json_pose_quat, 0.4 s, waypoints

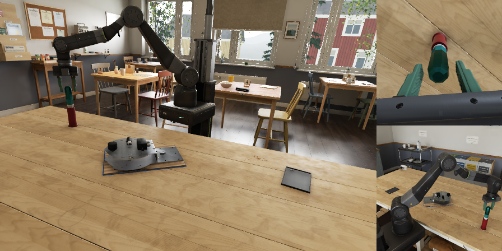R 570 -407 967, -1 -1 -100, -83 56 0, 52. Base. Camera 1221 768 1227, -79 -50 -34, -55 83 5
{"arm": {"position": [0.570, -0.407, 0.967], "rotation": [0.005, 0.467, -0.884, 0.001], "gripper": 0.052}, "base": [0.000, 0.000, 0.000]}

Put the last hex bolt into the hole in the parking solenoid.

{"arm": {"position": [0.569, -0.406, 1.011], "rotation": [0.006, 0.467, -0.884, 0.001]}}
